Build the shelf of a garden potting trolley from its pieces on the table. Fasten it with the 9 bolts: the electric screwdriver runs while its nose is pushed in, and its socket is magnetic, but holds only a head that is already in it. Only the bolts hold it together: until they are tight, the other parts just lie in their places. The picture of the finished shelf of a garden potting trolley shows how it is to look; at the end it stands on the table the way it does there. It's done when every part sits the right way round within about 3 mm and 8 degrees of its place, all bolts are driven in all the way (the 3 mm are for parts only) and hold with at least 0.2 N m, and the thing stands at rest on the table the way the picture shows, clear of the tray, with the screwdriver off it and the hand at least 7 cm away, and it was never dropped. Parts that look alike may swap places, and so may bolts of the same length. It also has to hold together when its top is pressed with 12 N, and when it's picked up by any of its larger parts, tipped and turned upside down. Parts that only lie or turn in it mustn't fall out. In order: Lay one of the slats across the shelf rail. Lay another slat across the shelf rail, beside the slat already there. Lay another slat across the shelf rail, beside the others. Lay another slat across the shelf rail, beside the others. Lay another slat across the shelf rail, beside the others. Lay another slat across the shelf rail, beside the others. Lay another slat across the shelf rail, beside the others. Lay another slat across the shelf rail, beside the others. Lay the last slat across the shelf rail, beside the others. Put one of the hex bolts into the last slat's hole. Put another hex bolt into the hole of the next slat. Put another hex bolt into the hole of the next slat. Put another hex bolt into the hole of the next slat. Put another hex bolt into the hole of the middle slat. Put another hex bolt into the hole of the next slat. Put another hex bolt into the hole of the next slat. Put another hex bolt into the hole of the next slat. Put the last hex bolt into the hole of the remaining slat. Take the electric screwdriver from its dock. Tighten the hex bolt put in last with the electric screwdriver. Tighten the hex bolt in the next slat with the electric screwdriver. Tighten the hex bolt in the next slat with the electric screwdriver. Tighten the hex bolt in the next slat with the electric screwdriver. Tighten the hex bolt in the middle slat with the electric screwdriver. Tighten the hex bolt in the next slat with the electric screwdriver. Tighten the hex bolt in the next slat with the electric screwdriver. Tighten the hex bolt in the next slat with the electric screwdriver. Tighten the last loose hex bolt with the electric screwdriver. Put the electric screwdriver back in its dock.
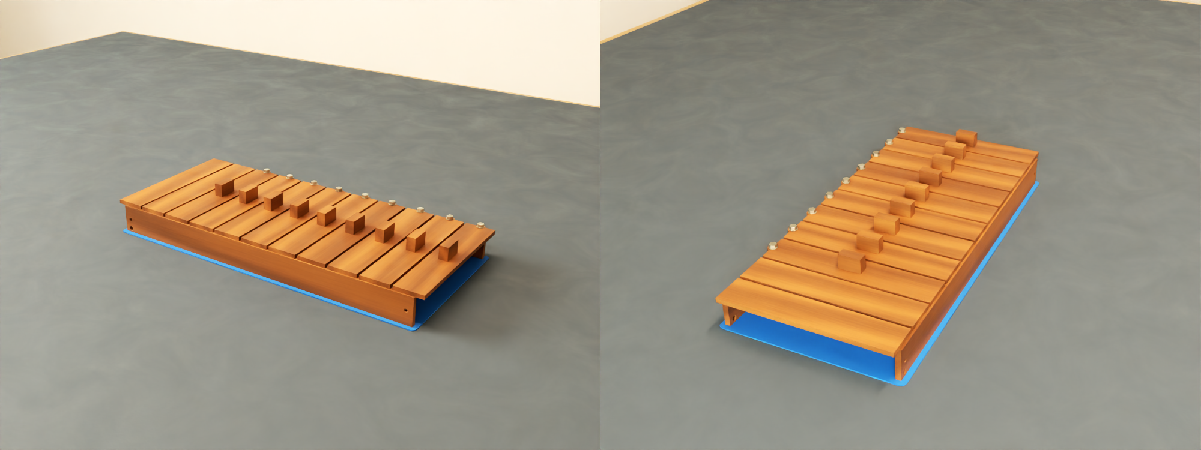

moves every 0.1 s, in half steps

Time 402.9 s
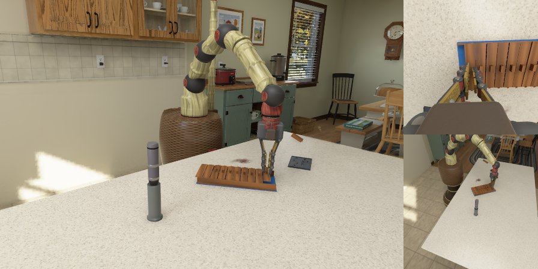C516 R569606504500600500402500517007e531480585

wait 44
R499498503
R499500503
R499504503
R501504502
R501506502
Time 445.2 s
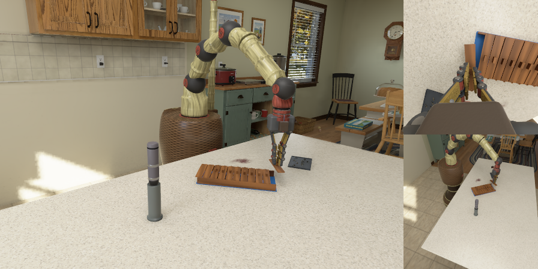C516 R579600510500600500400501497007e535477589

R473518442498534501500
R482520462497526499500
R490516482497516499500
R498510496
R501504502
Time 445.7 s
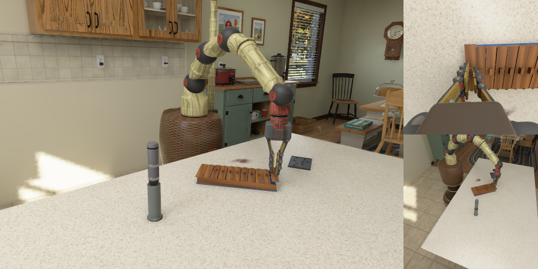C516 R575605500501600500402501517007e534484583

R502502504
R499502503
hold
R499498503
R499498503
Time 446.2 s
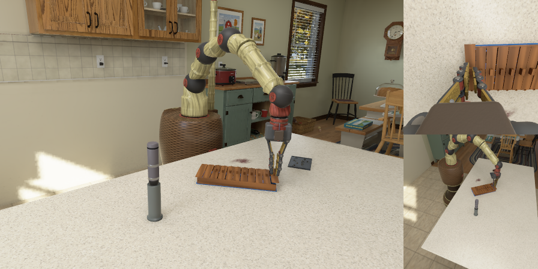C516 R575606500501600499401501517007e534484583

hold
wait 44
R500498504
R502498508
R501500511
R501498511
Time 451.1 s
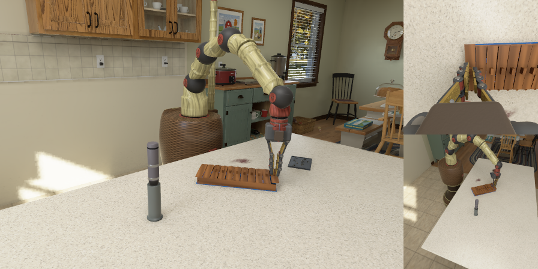C516 R575606501501600499401501517007e534484583

R501502511
R502502508
R501506506
R499506503
R499506503500502500500
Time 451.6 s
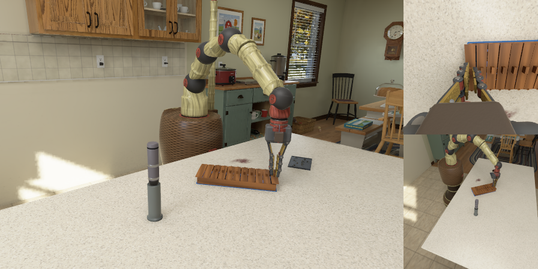C516 R576608503501600499401501517007e535484583

R498504501
R499502503
R499496503
hold
hold
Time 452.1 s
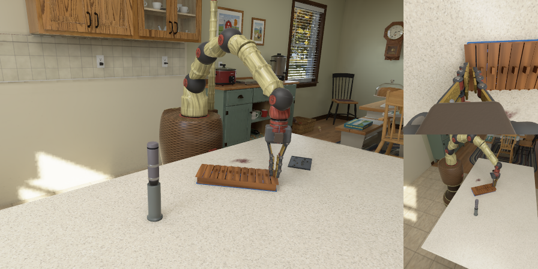C516 R576608502500600499402501518007e535484583

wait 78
R499496503500500500507
hold
hold
hold
hold
hold
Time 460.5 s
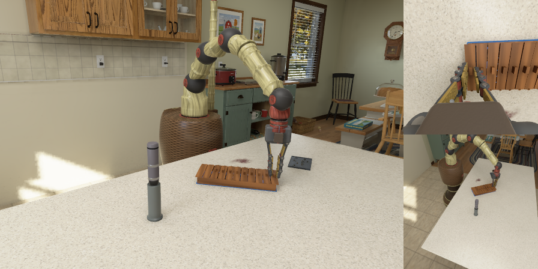C516 R576608503501600500402501518014e535484583

hold
R499486503
R500474504500496500500
R508466514500478500500
R517470527500456500503
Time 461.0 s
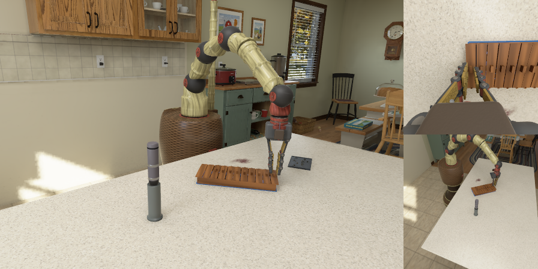C516 R576605503501600500401501512014e534482585

R524480537498442501500
R527486538498438501500
R526490540500438500500
R528490539500440500503
R526492540500440500496
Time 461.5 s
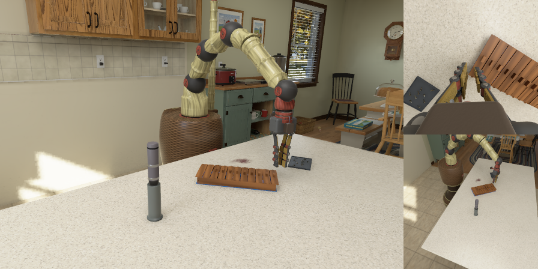C516 R583602512501600499408500461017e537477591

R527494542500440500500
R528494539500440500500
R526496540500440500506
R528496539500440500500
R528496539500440500500
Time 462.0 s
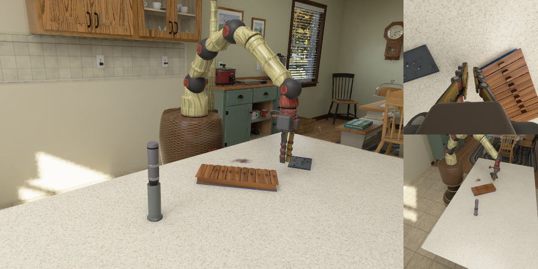C516 R590601522501600499441499419013e540474596

R528496539502438499500
R527494538502438499500
R525496539500440500500
R526498540500440500500
R525498539500440500500
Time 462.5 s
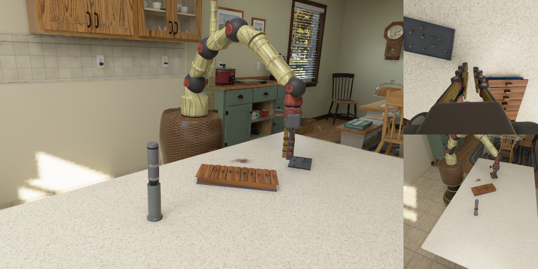C516 R598601532501600499491499400013e544472601

R525498539500440500500
R525498539500440500500
R526498540500440500500
R525496539500440500500
R525498539502440499500
